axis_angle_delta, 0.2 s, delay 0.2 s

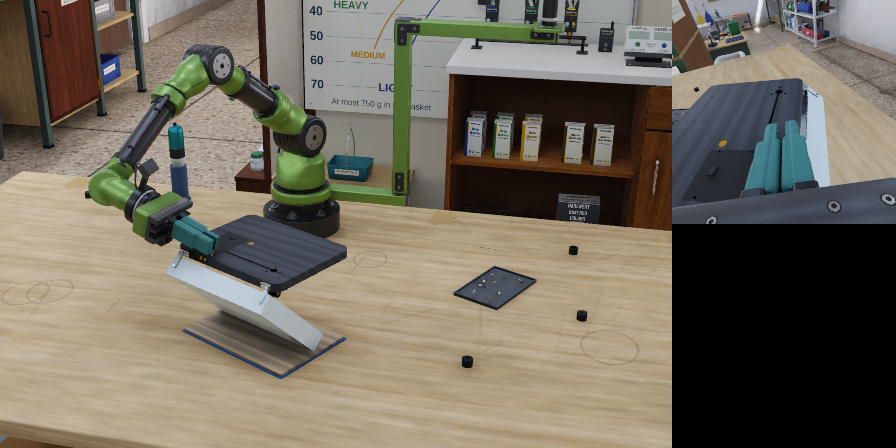R 521 1 193, 24 93 -28, 97 -25 1, 6. Camera 1824 575 840, -88 -24 -40, -26 97 -1

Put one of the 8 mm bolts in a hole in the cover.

position: 0.0 0.0 -0.3; rotation: 0.61 -0.54 -0.58 0.1; gripper: 0.0
